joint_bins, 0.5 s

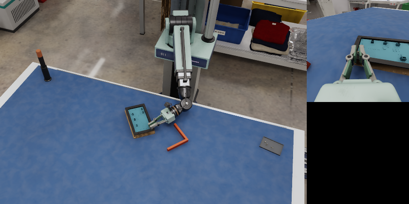R joints -22 61 21 21 -94 -60 -63, 629 19 49, 75 -63 -18, -64 -77 1, 6. Torso joints 605. Base. Camera 1594 343 1390, -63 -21 -75, -33 95 1

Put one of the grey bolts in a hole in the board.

128 127 129 129 127 128 129 12 128 128 128 128
